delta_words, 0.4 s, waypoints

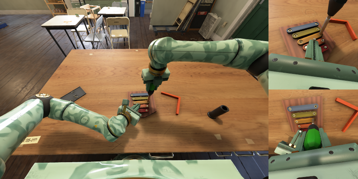R 91 371 288, -1 100 2, 98 0 18, 34. L 21 478 239, 49 50 72, 83 0 -56, 3. Base. Camera 542, 0 80 60, 100 0 0

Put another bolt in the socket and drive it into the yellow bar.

R right 2 down 3 away 1 tipaway 0 close 34 L right 9 down 23 away 14 tipaway 0 close 2
